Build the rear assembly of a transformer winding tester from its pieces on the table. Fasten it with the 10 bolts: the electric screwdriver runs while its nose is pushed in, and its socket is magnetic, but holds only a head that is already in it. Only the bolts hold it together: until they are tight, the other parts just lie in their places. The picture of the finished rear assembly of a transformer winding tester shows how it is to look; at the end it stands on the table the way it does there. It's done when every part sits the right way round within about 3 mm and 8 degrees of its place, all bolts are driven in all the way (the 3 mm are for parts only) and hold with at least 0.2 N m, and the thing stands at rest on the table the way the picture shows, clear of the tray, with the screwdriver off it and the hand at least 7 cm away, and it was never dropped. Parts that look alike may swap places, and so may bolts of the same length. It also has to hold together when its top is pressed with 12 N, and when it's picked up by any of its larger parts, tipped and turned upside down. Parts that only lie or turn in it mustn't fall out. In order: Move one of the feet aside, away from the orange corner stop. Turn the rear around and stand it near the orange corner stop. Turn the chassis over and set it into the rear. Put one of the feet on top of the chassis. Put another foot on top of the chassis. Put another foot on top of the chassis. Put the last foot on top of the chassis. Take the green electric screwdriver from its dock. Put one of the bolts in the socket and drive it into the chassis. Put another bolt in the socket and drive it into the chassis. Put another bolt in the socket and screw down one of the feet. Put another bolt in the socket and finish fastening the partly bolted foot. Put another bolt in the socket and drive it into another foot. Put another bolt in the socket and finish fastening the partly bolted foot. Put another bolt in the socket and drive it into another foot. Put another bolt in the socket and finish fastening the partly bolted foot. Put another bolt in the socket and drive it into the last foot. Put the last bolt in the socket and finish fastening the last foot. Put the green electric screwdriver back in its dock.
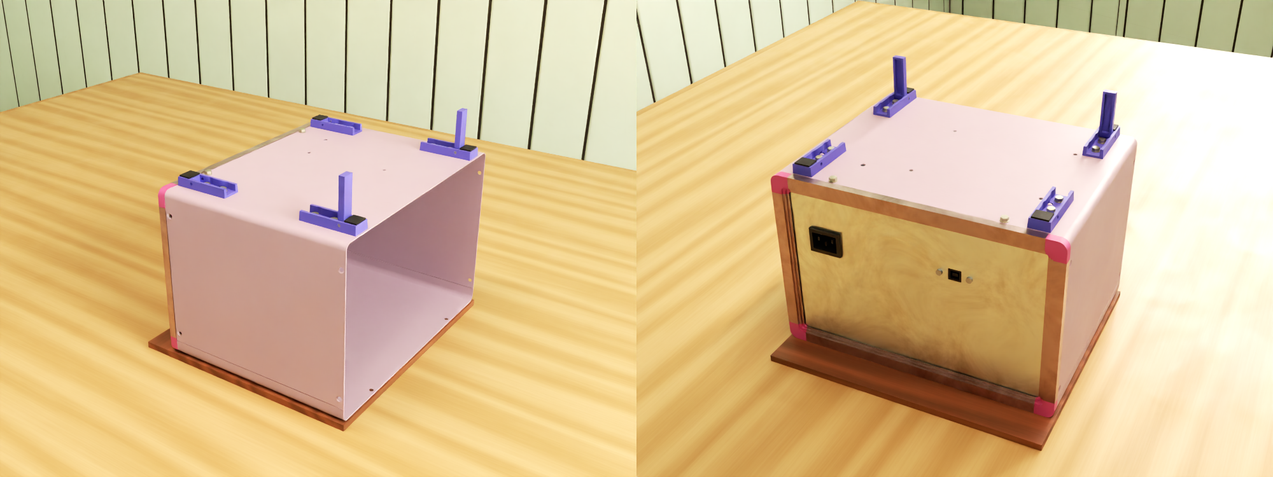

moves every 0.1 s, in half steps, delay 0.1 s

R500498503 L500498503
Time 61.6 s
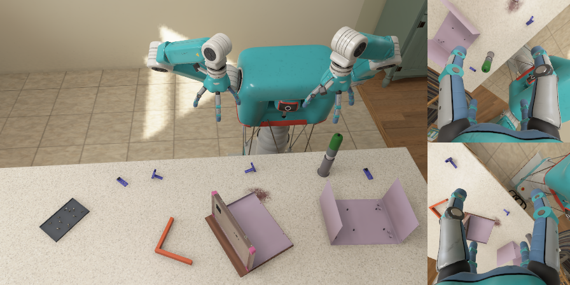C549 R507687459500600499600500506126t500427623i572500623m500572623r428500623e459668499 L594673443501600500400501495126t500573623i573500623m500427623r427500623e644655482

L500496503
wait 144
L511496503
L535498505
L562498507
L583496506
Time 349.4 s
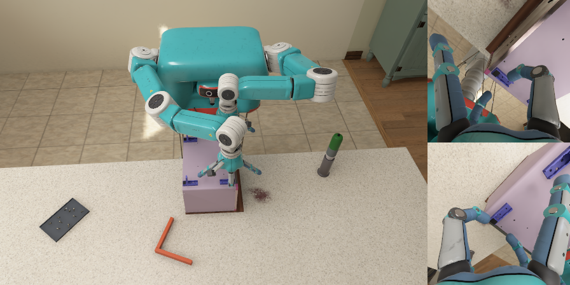C549 R516719407501600500495500600040t500473611i596500609m500527611r404500609e462685450 L516719454500600501503501400039t500527611i594500611m500474611r404500609e589664455

R419466500e407474479 L499464501e498484507
R410478499e398472484 L499472501
R408480500500500500500e398464493 L499474501
R409486501e404464501 Le499502501
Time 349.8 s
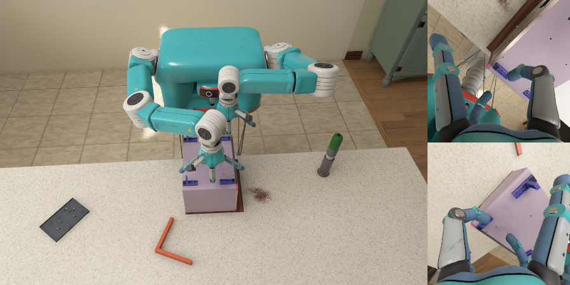C549 R500712406501600500496500600040t500473611i596500609m500527611r404500609e444680446 L516711454500600501503501400039t500527611i594500611m500474611r404500609e589660457

R411488497e412468507
R415494496
R425490500
R436498503
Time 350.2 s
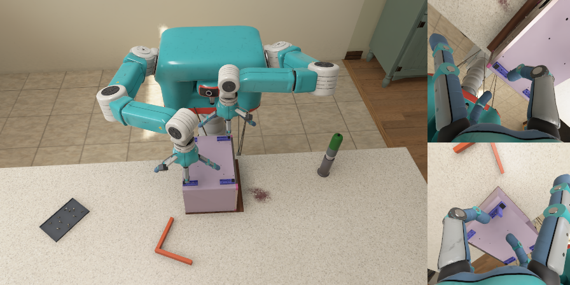C549 R481710405501600500496500600040t500473611i596500609m500527611r404500609e425674447 L516711454500600501503501400039t500527611i594500611m500474611r404500609e589659457

R449498499 L500498503
R460498499
R473496501e479494507
R487496501
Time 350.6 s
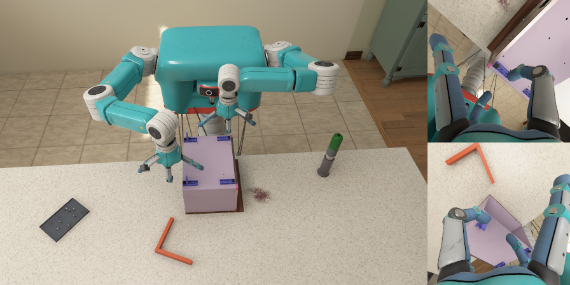C549 R469711405501600500496500600040t500473611i596500609m500527611r404500609e415675448 L516711454500600501503501400039t500527611i594500611m500474611r404500609e589659457

hold
hold
hold
hold
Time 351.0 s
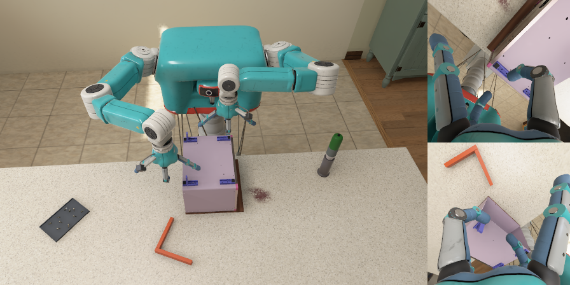C549 R468711405501600500496500600040t500473611i596500609m500527611r404500609e413674449 L516711454500600501503501400039t500527611i594500611m500474611r404500609e589659457

hold
R501496501 L501498501 B499500503
R508496500 L506498503500498500500 B495500512
R525496498500496500500 L515496504500494500500 B490500525
R544494496499490501500 L528496512500492500500 B484500538
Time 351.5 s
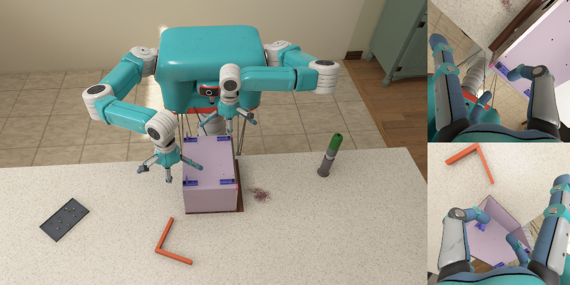C549 R471711405501600500493500600040t500473611i596500609m500527611r404500609e415674449 L518711456500600501506501400039t500527611i594500611m500474611r404500609e590659459

R554496495499488501500 L535498513500490500500 B479501550
R558498497499490499500 L538498513500488500500 B476502562
R559498498499490499500 L538496513500490500500 B473503574
R561498502500488500500 L537498515500490500500 B470504585
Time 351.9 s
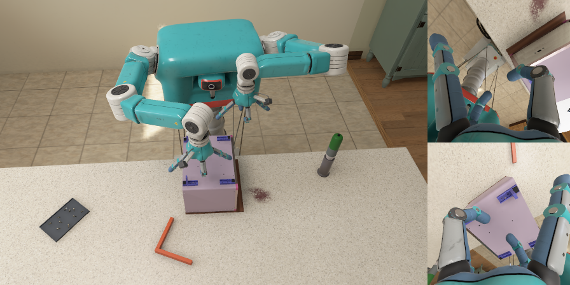C549 R497711411501600500473500596040t500473611i596500609m500527611r404500609e434674447 L533711470500600501526501404039t500527611i594500611m500474611r404500609e603659481

R558496508500488500500 L535496519500490500500 B469505595
R554496509497490500500 L532496519500490500500 B468507600
R539496509497494500500 L525498515500492500500 B469508600
R520496509500498500500 L514498512 B472511596
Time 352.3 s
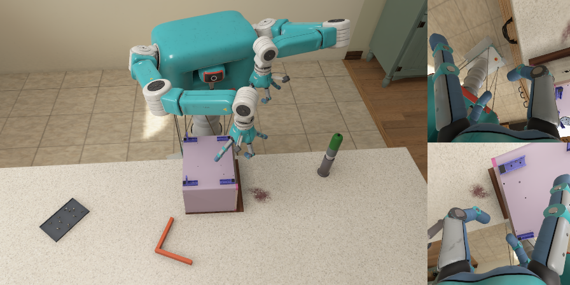C549 R531711429501600500447500585040t500473611i596500609m500527611r404500609e462673452 L549711495499600501551501414039t500527611i594500611m500474611r404500609e615659520

L504496504501500499500 B475513591
R493498498500502500500 L499496496501504499500 B479515584
R480498494500506500500 L492496491499506499500 B484517573
R469498485500508500500 L488498484500508500500 B489519561
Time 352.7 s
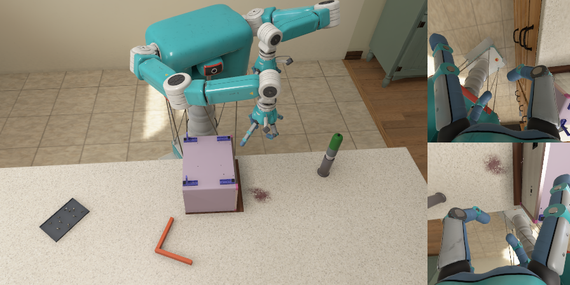C549 R547710447500600500434500575040t500473611i596500609m500527611r404500609e477673458 L554710515500600501565501424039t500527611i594500611m500474611r404500609e615659553

R462498481500510500500e458498477 L485498479500510500500 B495520549
R452498479500512500500 L482498476500510500500 B499521531
R440498472500514500500 L475498468500514500500 B498522503
R419496462501518499500 L462496458500520500500 B492523481
